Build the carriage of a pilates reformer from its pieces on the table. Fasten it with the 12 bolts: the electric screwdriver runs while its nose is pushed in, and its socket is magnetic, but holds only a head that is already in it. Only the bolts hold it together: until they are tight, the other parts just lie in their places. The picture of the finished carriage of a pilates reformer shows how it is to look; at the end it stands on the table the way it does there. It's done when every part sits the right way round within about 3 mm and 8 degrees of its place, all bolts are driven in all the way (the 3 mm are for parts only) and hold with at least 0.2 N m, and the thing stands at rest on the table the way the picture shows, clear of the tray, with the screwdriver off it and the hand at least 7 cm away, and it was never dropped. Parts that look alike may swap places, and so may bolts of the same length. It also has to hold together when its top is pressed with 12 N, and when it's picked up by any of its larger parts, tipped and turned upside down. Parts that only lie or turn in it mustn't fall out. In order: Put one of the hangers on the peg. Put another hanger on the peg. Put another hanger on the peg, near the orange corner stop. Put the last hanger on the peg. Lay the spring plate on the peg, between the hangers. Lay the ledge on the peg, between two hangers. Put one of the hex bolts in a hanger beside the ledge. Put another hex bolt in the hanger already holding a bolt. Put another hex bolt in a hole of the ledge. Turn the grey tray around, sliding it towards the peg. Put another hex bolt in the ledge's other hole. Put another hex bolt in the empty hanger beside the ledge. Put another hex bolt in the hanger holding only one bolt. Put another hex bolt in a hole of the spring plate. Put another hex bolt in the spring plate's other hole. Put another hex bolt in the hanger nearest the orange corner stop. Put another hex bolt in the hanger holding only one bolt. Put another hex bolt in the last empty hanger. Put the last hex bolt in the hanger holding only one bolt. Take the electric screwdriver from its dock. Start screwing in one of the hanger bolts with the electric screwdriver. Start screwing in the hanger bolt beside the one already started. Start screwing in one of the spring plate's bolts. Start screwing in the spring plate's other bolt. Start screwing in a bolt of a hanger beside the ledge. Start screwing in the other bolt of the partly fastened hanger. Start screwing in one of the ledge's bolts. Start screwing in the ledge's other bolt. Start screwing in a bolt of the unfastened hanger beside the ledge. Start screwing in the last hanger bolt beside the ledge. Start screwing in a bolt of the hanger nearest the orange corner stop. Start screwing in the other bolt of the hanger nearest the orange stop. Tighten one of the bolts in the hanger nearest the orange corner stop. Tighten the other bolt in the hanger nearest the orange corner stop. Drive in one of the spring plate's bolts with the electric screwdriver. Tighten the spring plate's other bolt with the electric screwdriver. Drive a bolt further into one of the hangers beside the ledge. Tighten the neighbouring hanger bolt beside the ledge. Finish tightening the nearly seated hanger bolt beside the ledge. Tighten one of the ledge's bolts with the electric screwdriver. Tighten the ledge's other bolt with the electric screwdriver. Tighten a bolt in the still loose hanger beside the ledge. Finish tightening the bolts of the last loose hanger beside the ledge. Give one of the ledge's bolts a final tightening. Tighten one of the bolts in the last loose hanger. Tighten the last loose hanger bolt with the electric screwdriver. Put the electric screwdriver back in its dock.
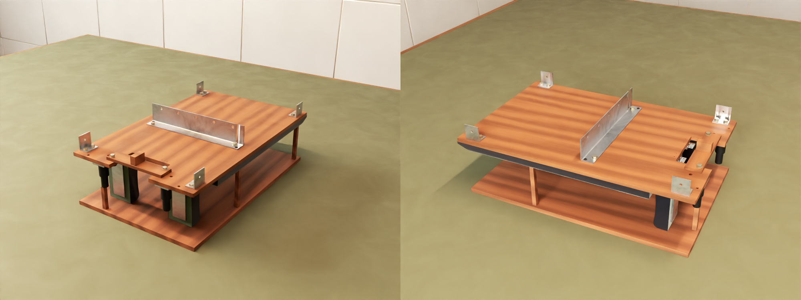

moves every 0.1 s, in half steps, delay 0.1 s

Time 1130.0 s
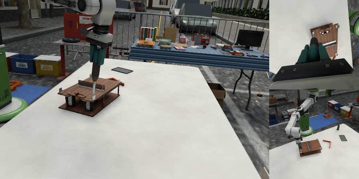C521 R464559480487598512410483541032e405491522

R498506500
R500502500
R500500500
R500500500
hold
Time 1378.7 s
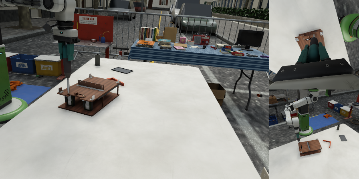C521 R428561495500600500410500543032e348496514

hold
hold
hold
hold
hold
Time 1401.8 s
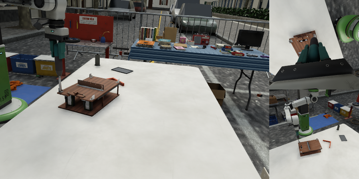C521 R417560499500600500409500542032e337496517

hold
hold
hold
hold
hold
hold
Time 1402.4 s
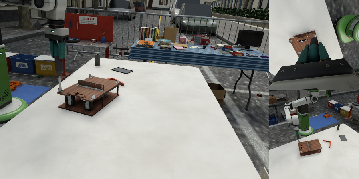C521 R417560499500600500409500542032e337496517

hold
hold
hold
hold
hold
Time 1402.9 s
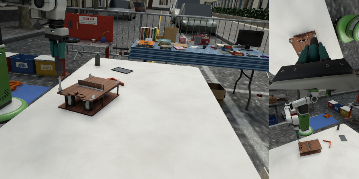C521 R417560499500600500409500542032e337496517

R500498498
R500494498
R500486498
R500478500
R502476502
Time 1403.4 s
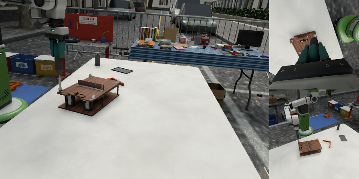C521 R417559499500600500409500542032e337496517

R503480505
R503486507
R500490510
R500496510
R501498508
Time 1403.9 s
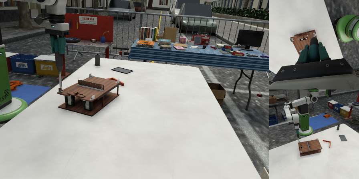C521 R418555500500600500409500542032e337494516

R501498506
hold
R500498500
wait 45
R500498498
R506498489
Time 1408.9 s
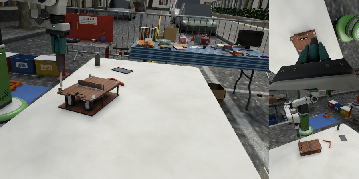C521 R418556501500600500409500542032e337494516

R509500483
R508506489
R503512496500500498500
R500514500
R498514500
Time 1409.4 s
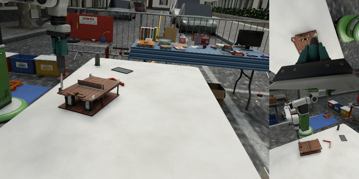C521 R420557499500600500409500542032e339495516

R498514502
R496512501
R498508500
R500506500
R500504500
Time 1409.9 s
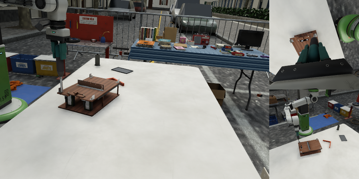C521 R419561499501600500409500542032e338497516

R500502500
hold
hold
hold
hold
